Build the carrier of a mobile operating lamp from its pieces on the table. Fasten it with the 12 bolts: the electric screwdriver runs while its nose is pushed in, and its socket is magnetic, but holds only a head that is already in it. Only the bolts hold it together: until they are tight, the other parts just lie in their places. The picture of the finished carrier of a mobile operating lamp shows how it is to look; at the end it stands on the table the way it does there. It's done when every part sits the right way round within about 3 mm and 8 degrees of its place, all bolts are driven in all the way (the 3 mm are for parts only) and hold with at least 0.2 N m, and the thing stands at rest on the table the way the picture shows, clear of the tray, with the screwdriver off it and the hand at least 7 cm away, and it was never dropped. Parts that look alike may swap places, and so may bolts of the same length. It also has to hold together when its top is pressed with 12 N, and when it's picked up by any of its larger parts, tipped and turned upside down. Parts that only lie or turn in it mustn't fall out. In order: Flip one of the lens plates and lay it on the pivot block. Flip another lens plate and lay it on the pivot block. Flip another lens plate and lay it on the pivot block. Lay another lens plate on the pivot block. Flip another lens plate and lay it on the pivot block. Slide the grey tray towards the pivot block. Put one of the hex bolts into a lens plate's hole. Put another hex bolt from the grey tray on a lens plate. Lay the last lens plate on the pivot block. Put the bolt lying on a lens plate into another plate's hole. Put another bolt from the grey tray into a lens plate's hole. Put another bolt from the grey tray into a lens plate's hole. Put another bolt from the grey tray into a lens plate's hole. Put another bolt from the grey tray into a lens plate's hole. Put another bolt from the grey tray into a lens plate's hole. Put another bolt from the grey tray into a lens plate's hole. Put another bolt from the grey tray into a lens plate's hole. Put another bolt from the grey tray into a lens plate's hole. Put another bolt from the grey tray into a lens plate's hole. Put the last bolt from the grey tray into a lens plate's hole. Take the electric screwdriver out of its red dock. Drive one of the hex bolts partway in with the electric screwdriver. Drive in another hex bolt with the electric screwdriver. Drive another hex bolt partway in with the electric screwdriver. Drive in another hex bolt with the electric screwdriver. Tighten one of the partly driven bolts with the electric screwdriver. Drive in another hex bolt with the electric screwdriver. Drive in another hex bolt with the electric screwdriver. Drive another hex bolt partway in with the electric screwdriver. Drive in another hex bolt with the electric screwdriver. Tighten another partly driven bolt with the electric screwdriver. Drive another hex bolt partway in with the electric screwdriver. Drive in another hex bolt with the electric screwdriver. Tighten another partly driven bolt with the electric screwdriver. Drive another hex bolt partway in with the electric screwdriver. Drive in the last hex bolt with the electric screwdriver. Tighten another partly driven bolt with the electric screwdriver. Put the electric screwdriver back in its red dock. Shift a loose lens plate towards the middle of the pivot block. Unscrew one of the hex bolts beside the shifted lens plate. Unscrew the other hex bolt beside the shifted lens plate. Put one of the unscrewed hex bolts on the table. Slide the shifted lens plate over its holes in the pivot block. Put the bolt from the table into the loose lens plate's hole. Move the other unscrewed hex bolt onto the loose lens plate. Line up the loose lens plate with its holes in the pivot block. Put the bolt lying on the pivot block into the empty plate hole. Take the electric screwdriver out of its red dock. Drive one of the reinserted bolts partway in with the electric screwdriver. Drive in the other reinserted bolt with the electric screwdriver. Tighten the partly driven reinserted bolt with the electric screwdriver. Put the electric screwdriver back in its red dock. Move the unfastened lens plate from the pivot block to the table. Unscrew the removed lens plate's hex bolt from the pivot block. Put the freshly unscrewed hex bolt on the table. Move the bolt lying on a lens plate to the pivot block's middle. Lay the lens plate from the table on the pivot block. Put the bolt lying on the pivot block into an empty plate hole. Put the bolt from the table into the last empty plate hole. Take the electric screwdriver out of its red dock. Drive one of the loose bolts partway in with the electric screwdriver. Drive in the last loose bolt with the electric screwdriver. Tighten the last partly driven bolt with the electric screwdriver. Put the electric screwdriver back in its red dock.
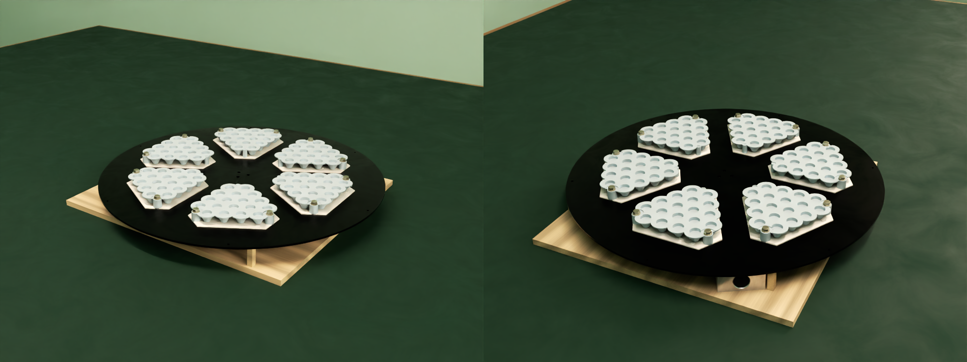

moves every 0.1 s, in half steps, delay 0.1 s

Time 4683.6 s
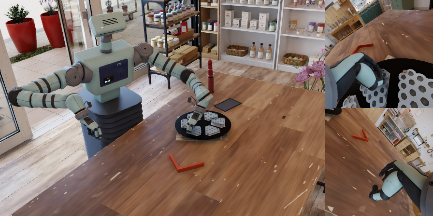C529 R406716577502600500574498433018t514518591i514560592m505536562e315670605 L520746621480597515543495590000t515466589i516455590m505463557e525703708

Lt500497499i500503499
Lt500496499i501504499m500500498
Lt500500501i500500501m500500498
Lt500502501i500498501m500499500
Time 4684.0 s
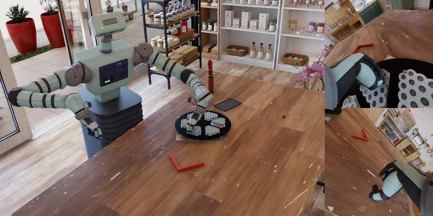C529 R406716576502600500574498433018t514518591i514560592m505536562e315670605 L520746621480597515543495590000t515466589i516455590m505463554e525703708

Lt500500499i499500500m500500502
L500500503t500497499i500503499
Lt500495498i501505498m500500501
Lm500500498
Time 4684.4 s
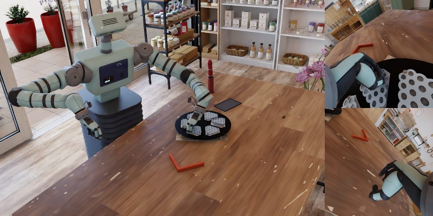C529 R406716577502600500574498433018t514518591i514560592m505536562e315670605 L520746621480597515543495590000t515466589i516456590m505463556e525703708

hold
Lt500496498
Lt500498500i500501500
hold
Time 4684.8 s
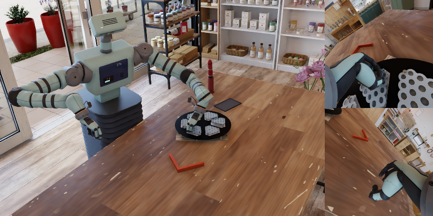C529 R406716577502600500574498433018t514518591i514560592m505536562e315670605 L520746621480597515543495590000t515465589i516457590m505463554e525703708

Lm500500501
hold
Lm500500502
Lt500497499i500502499m500500501
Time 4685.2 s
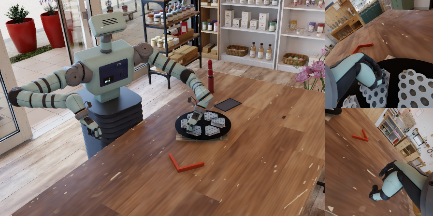C529 R406716577502600500574498433018t514518591i514560592m505536562e315670605 L520746621480597515543495590000t515465589i516456590m505463555e525703708

hold
Lt500497499
hold
hold
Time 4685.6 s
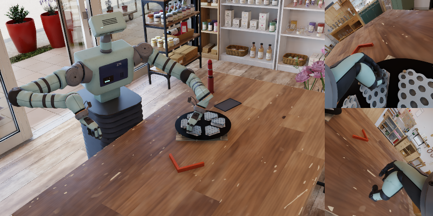C529 R406716577502600500574498433018t514518591i514560592m505536562e315670605 L520746621480597515543495590000t514464589i516456590m506463556e525703708

Lt501497499i501503499
Lm500500499
Lt501496498i501504498m500500498
hold
